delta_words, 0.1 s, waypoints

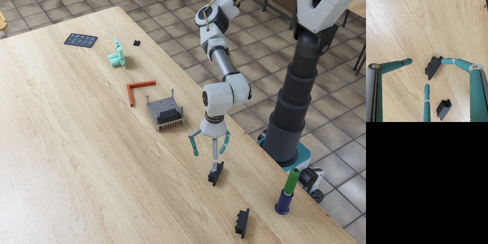R 108 1054 844, 0 100 0, 92 0 -39, 86, tips 0 -50 199, 43 24 199, -43 25 199. Base. Camera 1141, 1 72 69, 100 -1 0

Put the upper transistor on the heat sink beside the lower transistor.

R left 2 up 1 away 2 tipnear 1 open 1t500500500i500500500m500500500 B500498500
